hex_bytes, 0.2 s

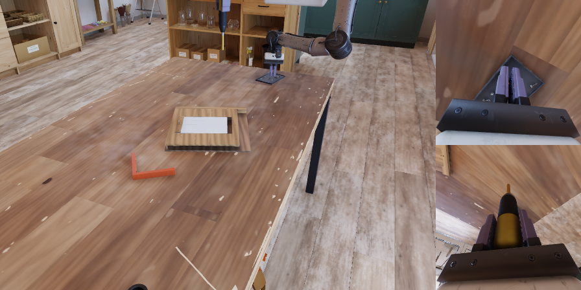R 22 270 1630, 0 100 -1, -47 1 88, 36. L 279 604 1726, -5 96 -29, -99 -1 14, 5. Base. Camera 650, 0 51 86, 100 0 0

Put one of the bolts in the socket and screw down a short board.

800800800800800800FF17EB7FA8347F17FF837EA0800800800
